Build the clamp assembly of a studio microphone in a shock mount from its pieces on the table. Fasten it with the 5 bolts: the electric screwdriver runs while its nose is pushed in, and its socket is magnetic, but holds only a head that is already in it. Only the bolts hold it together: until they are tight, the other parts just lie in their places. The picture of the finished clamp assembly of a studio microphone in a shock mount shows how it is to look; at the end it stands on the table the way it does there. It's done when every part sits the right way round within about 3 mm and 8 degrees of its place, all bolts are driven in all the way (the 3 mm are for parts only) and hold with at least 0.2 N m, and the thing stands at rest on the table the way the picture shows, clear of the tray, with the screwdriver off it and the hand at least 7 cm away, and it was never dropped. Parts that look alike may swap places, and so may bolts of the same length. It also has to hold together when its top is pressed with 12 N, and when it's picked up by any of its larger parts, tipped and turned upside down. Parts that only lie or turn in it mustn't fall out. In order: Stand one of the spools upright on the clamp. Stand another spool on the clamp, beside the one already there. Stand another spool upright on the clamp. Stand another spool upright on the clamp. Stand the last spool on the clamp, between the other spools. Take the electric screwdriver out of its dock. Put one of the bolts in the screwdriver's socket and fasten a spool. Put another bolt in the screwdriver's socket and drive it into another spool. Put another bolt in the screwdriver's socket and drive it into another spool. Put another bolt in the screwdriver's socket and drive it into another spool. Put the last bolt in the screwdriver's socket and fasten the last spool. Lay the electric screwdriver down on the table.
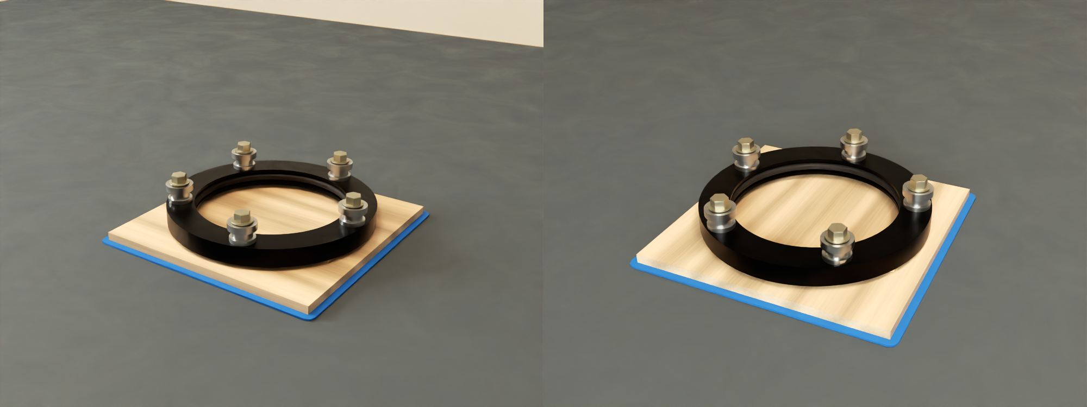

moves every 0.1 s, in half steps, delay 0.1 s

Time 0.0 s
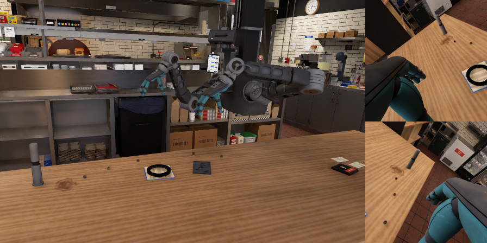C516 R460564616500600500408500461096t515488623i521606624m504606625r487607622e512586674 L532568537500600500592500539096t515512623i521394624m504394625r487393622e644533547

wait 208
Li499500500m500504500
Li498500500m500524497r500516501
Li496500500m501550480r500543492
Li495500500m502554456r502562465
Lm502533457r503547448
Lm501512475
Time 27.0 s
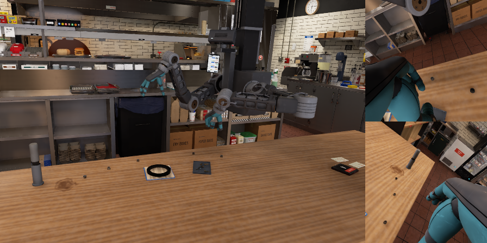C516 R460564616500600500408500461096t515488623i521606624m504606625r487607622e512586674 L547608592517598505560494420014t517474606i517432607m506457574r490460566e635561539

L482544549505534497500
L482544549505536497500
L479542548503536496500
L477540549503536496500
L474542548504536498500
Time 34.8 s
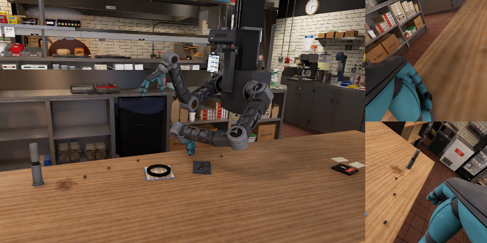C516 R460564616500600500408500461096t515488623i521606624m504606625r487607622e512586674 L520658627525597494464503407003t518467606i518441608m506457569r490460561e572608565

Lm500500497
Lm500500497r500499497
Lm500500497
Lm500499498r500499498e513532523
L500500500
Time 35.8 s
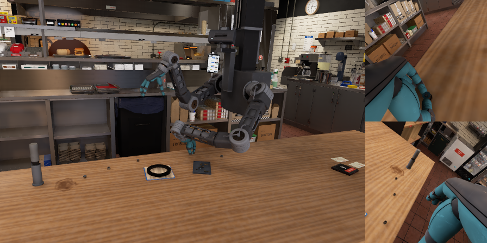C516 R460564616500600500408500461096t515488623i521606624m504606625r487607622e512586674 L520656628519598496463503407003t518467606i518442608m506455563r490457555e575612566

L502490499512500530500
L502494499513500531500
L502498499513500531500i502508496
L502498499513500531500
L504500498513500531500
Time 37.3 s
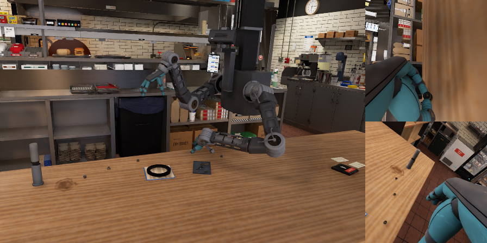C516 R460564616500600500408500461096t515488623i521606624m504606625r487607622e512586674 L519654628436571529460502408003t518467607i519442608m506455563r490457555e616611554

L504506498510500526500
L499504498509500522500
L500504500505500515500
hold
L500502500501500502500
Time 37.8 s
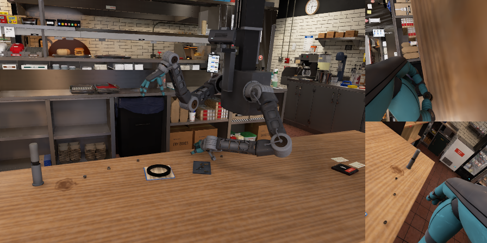C516 R460564616500600500408500461096t515488623i521606624m504606625r487607622e512586674 L519654628424555534460501408003t518467607i519442608m506455563r490457555e624612556

hold
L500500500
Lt500495498
hold
L500502500
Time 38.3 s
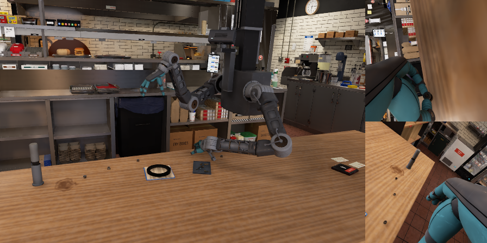C516 R460564616500600500408500461096t515488623i521606624m504606625r487607622e512586674 L518654628424555534460502408003t518467607i519442608m506455563r490457555e625612557

L501504502
L501506502t501494497
L499506503
L500500500
hold
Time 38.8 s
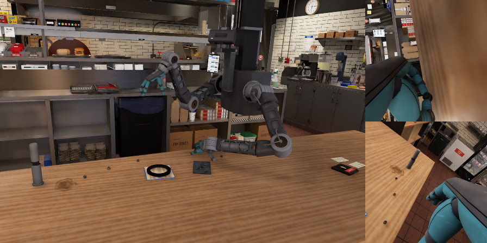C516 R460564616500600500408500461096t515488623i521606624m504606625r487607622e512586674 L518655629423554534460502408003t517467607i519442608m506455563r490457555e625613557

hold
hold
hold
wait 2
Lt500497498i500504497
Lt500499500i500501500
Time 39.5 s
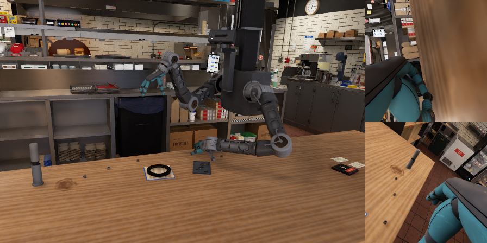C516 R460564616500600500408500461096t515488623i521606624m504606625r487607622e512586674 L518655628424555534460502408003t518467607i519442608m506455563r490457555e625613557

Lt500502500i500498500
Lt500505501i500496500
Lt499508500i499490500m500500502r500501502
Lt500505500m500501506r500501505
Lt500502499i499495500r500502507
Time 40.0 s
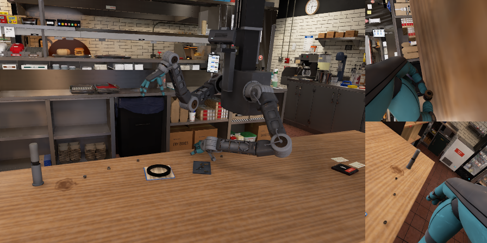C516 R460564616500600500408500461096t515488623i521606624m504606625r487607622e512586674 L518655629424555534460502408011t517472607i519437608m506455563r490457556e625613557

Lm500500506r500502506
Li499500499m500500506r500501505
hold
Lm500500503r500500502
hold
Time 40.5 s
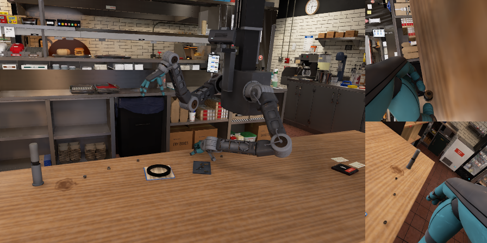C516 R460564616500600500408500461096t515488623i521606624m504606625r487607622e512586674 L518655629424555534460502408015t517474607i517432608m506456573r490460565e625613557

Lr500500501
hold
L500500500499500498500
L498500501497500495500
L499500503496500487500
L498498501492500479500
L498498501490500474500
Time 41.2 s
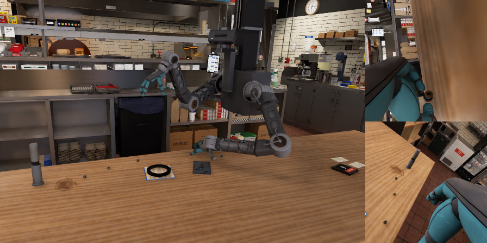C516 R461564616500600500408500461096t515488623i521606624m504606625r487607622e512586674 L519655629426559533460502408015t517474607i517432607m506456574r490460566e623613556

L498498501488500470500
L498498501487500469500
L498496501486500467500
L498496501488500466500
L497496499486500467500
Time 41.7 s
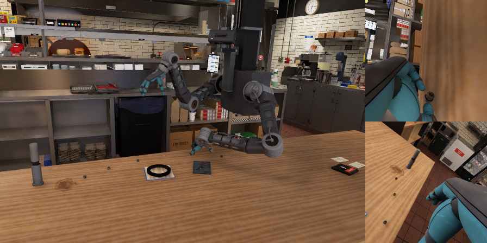C516 R460564616500600500408500461096t515488623i521606624m504606625r487607622e512586674 L519655629448582524461502408015t517474607i517432607m506456574r490460566e609612555

L499498498486500467500
L500498500486500467500
L499500503486500467500
L498500501486500467500
L498500501488500466500
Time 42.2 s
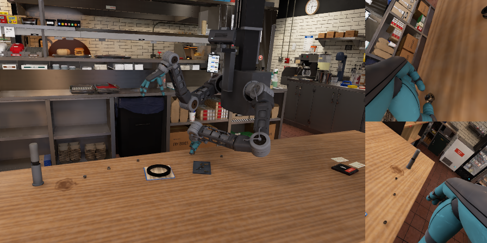C516 R460564616500600500408500461096t515488623i521606624m504606625r487607622e512586674 L520655628474596514462503408015t517474607i517432607m506456574r490460566e597613557

L498500501488500466500
L498500501486500467500
L496500502486500467500
L496502502486500467500
L495500504487500469500
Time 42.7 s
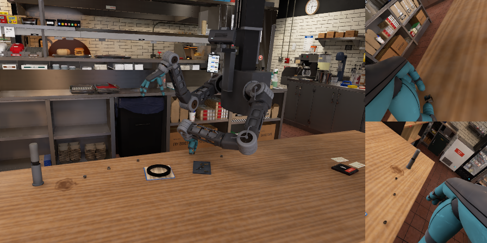C516 R460564616500600500408500461096t515488623i521606624m504606625r487607622e512586674 L521656628505600501463503407015t517474607i517432607m506456574r490460566e582612562

L495500507487500469500
L491498509488500470500
L491496509491500478500
L494498505495500485500
L496500502496500491500
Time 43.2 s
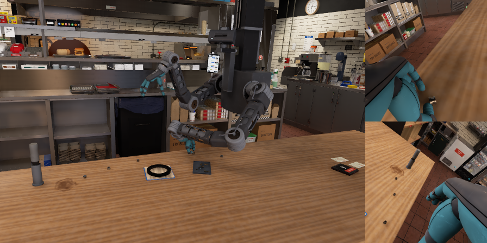C516 R460564616500600501408500461096t515488623i521606624m504606625r487607622e512586674 L520655629532594490464503407015t517474607i517432607m506456574r490460566e570611570

hold
hold
hold
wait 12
L502498499
L503498496
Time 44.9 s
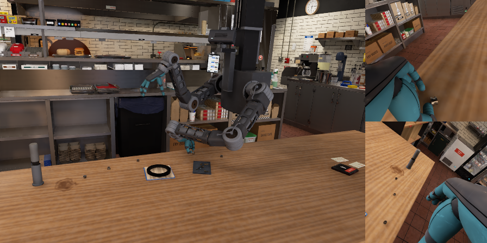C516 R460564616500600500408500461096t515488623i521606624m504606625r487607622e512586674 L519655629536593489464503407015t517474607i517432607m506456574r490460566e568611572

L505500493
L507502492
L507502492
L506504495
L504506498
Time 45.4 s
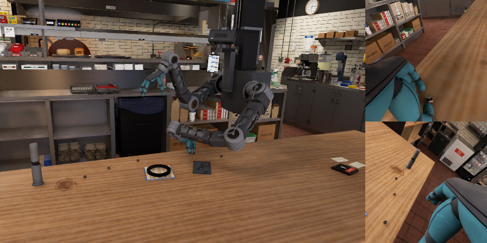C516 R460564616500600500408500461096t515488623i521606624m504606625r487607622e512586674 L521655628536593489464503407015t517474607i517432607m506456574r490460566e569611570

L502508499
L500508500
L500508500
L500508500
L500506500
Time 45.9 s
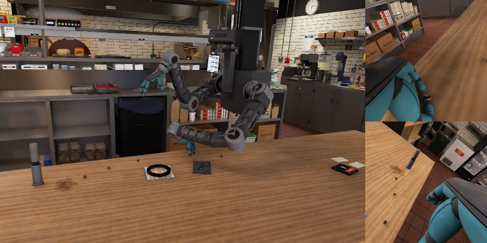C516 R460564616500600500408500461096t515488623i521606624m504606625r487607622e512586674 L521657627536593489464503407015t517474607i517432607m506456574r490460566e570612570

L500504500
L498504501
L498506501
L500500500
Lt499500500
Lt499500500
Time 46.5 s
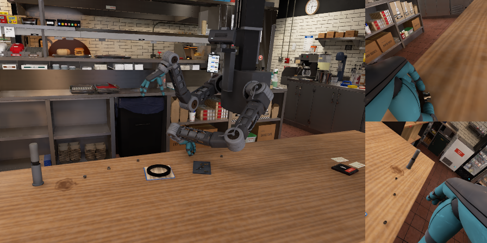C516 R460564616500600500408500461096t515488623i521606624m504606625r487607622e512586674 L521658627536593489464503407015t518474606i517432607m506456574r490460566e570612571

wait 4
Lt500499500
Lt500497499i500503499m500500499r500500499
Lt500495498i501505498m500500497r500500497
Lt500494498i501506498
Lm500500497r500500497
Lt500496500i500503500m500500497r500500497
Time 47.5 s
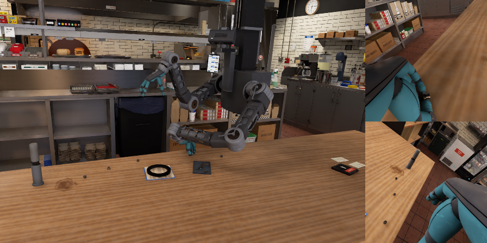C516 R460564616500600500408500461096t515488623i521606624m504606625r487607622e512586674 L521658627536593489464503407006t517468604i518438606m506456571r490460563e570612571

Lt500499501i500501501m500500497
Lt500498500i500502500m500500497r500500497
L500502500t501498499m500500497
Lt501495499i501505499m500500497r500499497
Lm500500497
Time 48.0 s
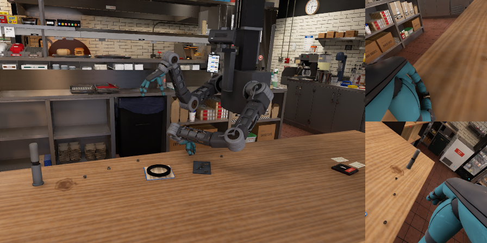C516 R460564616500600500408500461096t515488623i521606624m504606625r487607622e512586674 L521658627536593489464503407003t518466605i518439606m506456566r490460559e570612571

L500502500i501505499r500499498
Lt500495498i501505498m500499498r500499499
Lt500495498r500499499
Lr500499499
hold
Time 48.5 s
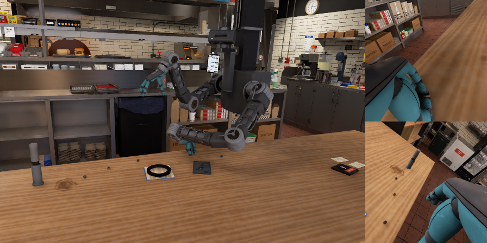C516 R460564616500600500408500461096t515488623i521606624m504606625r487607622e512586674 L521658627536593489464503407003t518465605i519440607m506455563r490457556e570612571

hold
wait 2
Le511524519
hold
hold
L500500500500500500500
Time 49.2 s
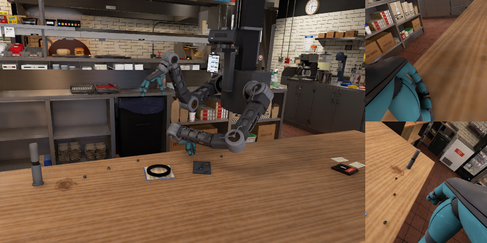C516 R460564616500600500408500461096t515488623i521606624m504606625r487607622e512586674 L521658628536593489464503407003t518465605i519440607m506455563r490457556e571615573

hold
hold
hold
hold
hold
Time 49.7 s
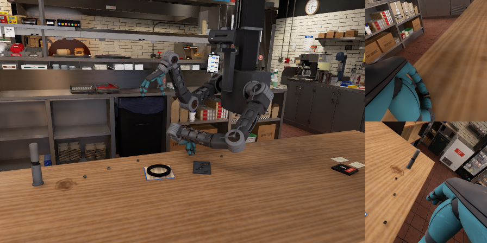C516 R460564616500600500408500461096t515488623i521606624m504606625r487607622e512586674 L521658628536593489464503407003t518465605i519440607m506455563r490457556e571615573

hold
hold
hold
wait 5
Li500506498
hold
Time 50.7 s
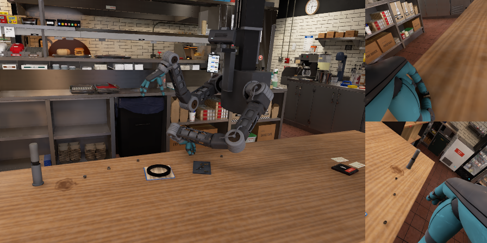C516 R460564616500600500408500461096t515488623i521606624m504606625r487607622e512586674 L521658628536593489464503407003t518465605i518440607m506455563r490457556e571615573

hold
hold
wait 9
L501498497
L500494496501500502500t500495499e498488487
L491484486499498507500e499476474
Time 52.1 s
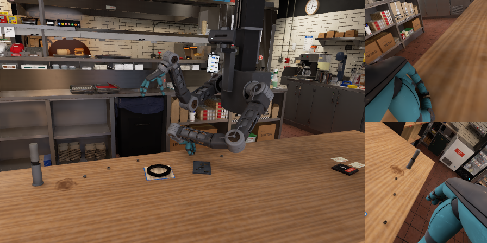C516 R460564616500600500408500461096t515488623i521606624m504606625r487607622e512586674 L521658627536593489464503407003t518466605i518440607m506455563r490457556e571615573

L481474476500494513500
L473470462501490520500t501495498i501505497
L464472453500488527500
L459474447500486531500
L457478443499486534500
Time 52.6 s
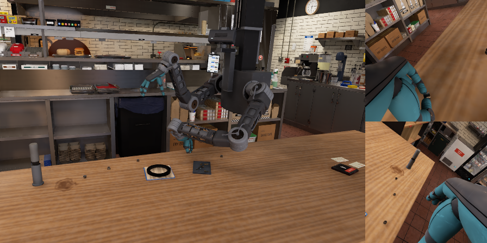C516 R460564616500600500408500461096t515488623i521606624m504606625r487607622e512586674 L515652620522597491470498405003t518466606i518440607m506455563r490457556e574609565

L458484440499486534500
L459490442499486534500
L459492444499486534500
L458492445499486534500
L455492444501486533500
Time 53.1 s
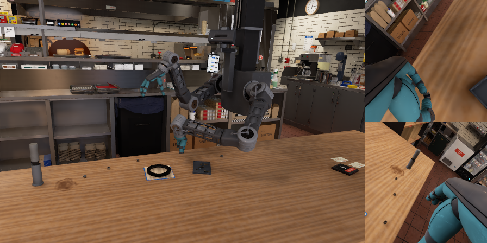C516 R460564616500600500408500461096t515488623i521606624m504606625r487607622e512586674 L502648604492599491485490402003t518466606i518440607m506455563r490457556e582606557

L457492443501486533500
L458494440499486534500
L458496440499486534500
L459498442499486534500
L459500442499486534500
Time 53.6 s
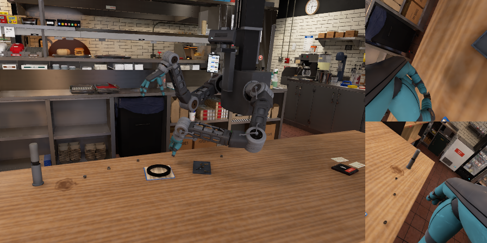C516 R460564616500600500408500461096t515488623i521606624m504606625r487607622e512586674 L489646588463592488502488401003t518466606i518440607m506455563r490457556e590605553

L456500441499486534500
L453500440499486534500
L453502440500484536500
L454506442500484536500t500494497i501506497
L454510447499486534500
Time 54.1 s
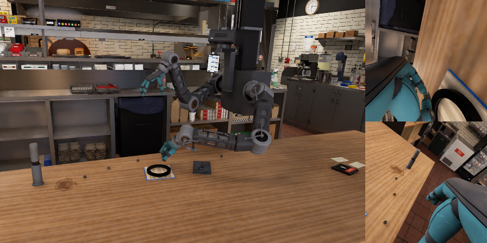C516 R460564616500600500408500461096t515488623i521606624m504606625r487607622e512586674 L475645571438576480520490402003t518466606i518440607m506455563r490457556e596608554

L453512449499486534500
L459514451498486532500
L467516454499488530500
L474514464500492522500
L481510476498494514500
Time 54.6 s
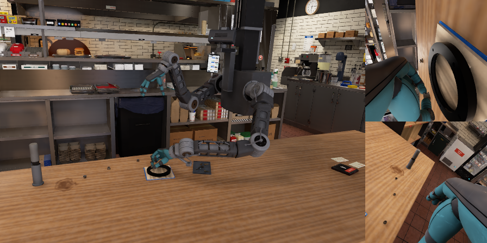C516 R460564616500600500408500461096t515488623i521606624m504606625r487607622e512586674 L463648557421554471534498406003t517466606i518440607m506455563r490457556e596615559

L489504487499496507500
L498504496499498503500
hold
hold
hold
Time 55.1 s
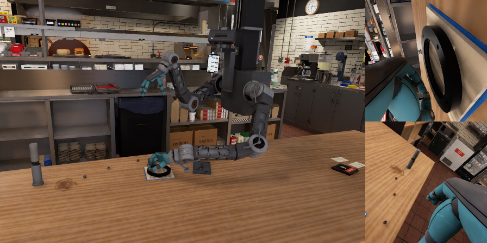C516 R460564616500600500408500461096t515488623i521606624m504606625r487607622e512586674 L461649553419548468537500407003t517466606i518440607m506455563r490457556e594617562

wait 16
Li501505498
hold
hold
L501502502
L502506504
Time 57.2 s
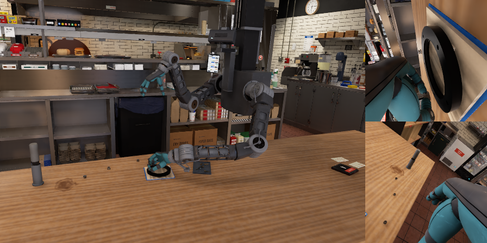C516 R460564616500600500408500461096t515488623i521606624m504606625r487607622e512586674 L461649553419548468537500407003t517465606i518440607m506455563r490457556e594617562

L503510505
L502508504
L500504500
L499504498
L499504498
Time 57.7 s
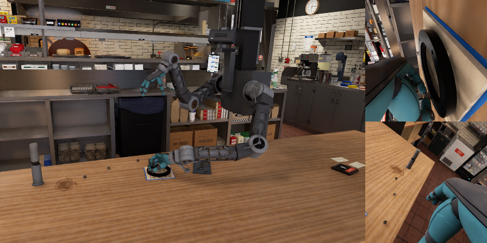C516 R460564616500600500408500461096t515488623i521606624m504606625r487607622e512586674 L461651554419549468537500407003t517465606i518440607m506455563r490457556e595617562

L500506500
L500508500
L500498500
hold
Li501506497
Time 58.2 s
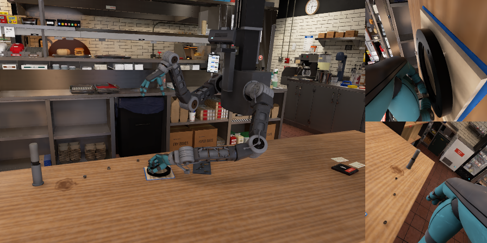C516 R460564616500600500408500461096t515488623i521606624m504606625r487607622e512586674 L461651554419549468537500407003t517465606i518440607m506455563r490457556e595618563

hold
hold
L500500500
hold
Lt500497499i500503499
Lt500501500i500499500
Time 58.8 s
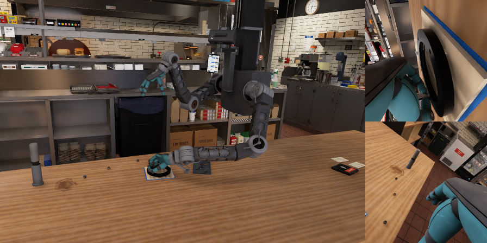C516 R460564616500600500408500461096t515488623i521606624m504606625r487607622e512586674 L461651554419548468537500407003t517465606i518440607m506455563r490457556e595617563

Lt500503500i500498500
Lt500505500i500496500
Lt500506501i499494500m500501503r500501503
Lt500504500i499496500m500501507r500501505
Lt500502500m500502507r500501505
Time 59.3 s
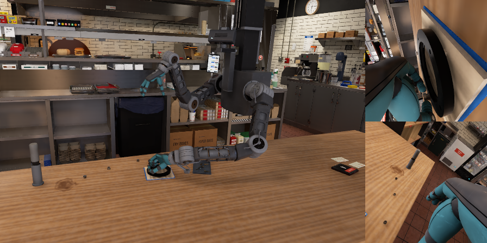C516 R460564616500600500408500461096t515488623i521606624m504606625r487607622e512586674 L461651554419548468537500407011t517471606i518435608m506456565r490458557e595617563

Lm500500506r500501506
Lm500500505r500501505
Lr500501504
hold
hold
hold
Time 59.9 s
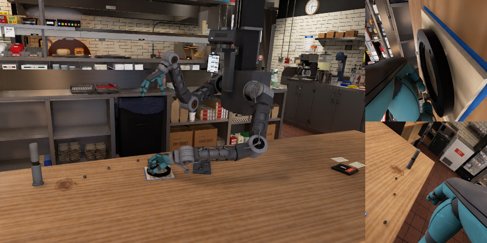C516 R460564616500600500408500461096t515488623i521606624m504606625r487607622e512586674 L461651554419548468537500407012t517472606i517434608m507457574r490460566e595617563

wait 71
L500498500
L500492500
L500484500502498499500t500502500i500499500
L499476503504496498500
L495472509508494494500
L488474517514490489500
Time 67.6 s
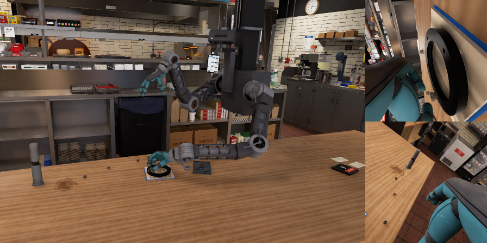C516 R460564616500600500408500461096t515488623i521606624m504606625r487607622e512586674 L461647554420550467539501408014t517474606i517433608m506457574r490460566e595616561

L485480523520486486500
L482484527522482485500
L482488531523480482500
L479488530524480481500
L478492528525480483500
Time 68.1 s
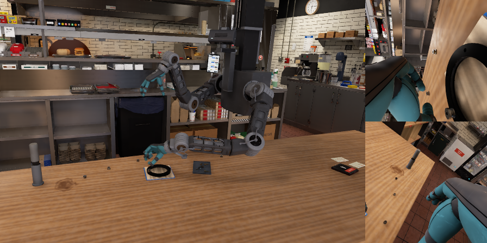C516 R461564616500600500408500461096t515488623i521606624m504606625r487607622e512586674 L457643561434567467553511416014t517474606i517433608m506457574r490460566e590614561

L481496529525480483500
L484498530524480481500
L482498531524482481500
L480496528525482483500
L481498525524480481500
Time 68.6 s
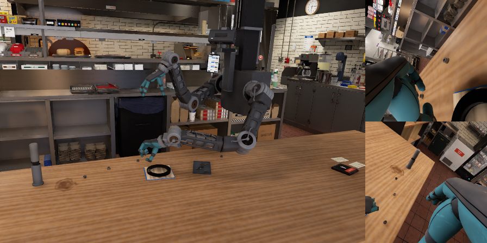C516 R460564616500600500408500461096t515488623i521606624m504606625r487607622e512586674 L452643570452584475570519431014t517474606i517433608m506457574r490460566e581614565

L484500526524480481500
L484504528523480482500
L484504526523480484500
L484506526525482483500
L484508526524482481500
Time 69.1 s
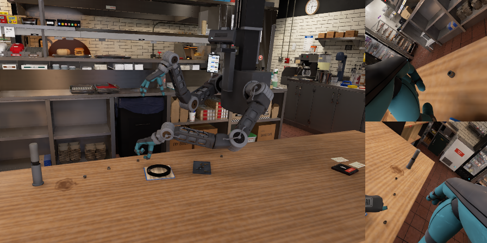C516 R460564616500600500408500461096t515488623i521606624m504606625r487607622e512586674 L449644577471595488584520450014t517474606i517433608m506457574r490460566e572613571

L484508526523480482500
L482510527523480482500
L483514528525482483500
L482516527525482483500
L481516525523480482500
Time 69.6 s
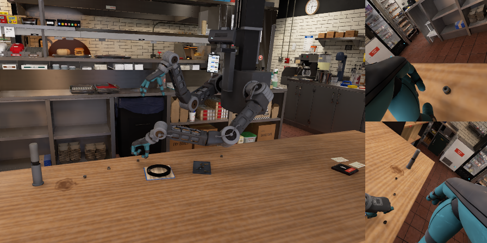C516 R460564616500600500408500461096t515488623i521606624m504606625r487607622e512586674 L445647585488599507594514470014t517474606i517433608m506457574r490460566e562611577

L480516523521480483500
L484518521520484486500
L488518517516488488500
L492512511512490492500
L496506506506494495500
